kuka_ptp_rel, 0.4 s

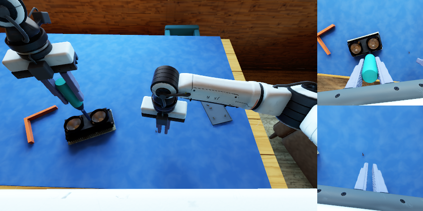R joints 62 16 -83 99 -117 93 90, 388 -17 79, 0 0 -100, -17 -99 0, 13. L joints 100 57 -98 113 -85 88 68, 421 259 234, 0 0 -100, 23 -97 0, 33. Torso joints 408. Base. Head 0 56. Camera 141 0 605, 56 0 -83, 0 -100 0

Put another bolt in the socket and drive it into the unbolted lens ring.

R: PTP_REL {A1 0.71, A2 -3.57, A3 -1.26, A4 -0.14, A5 0.35, A6 0.68, A7 -3.32}
R: GRIP(9.3)
L: GRIP(0.4)
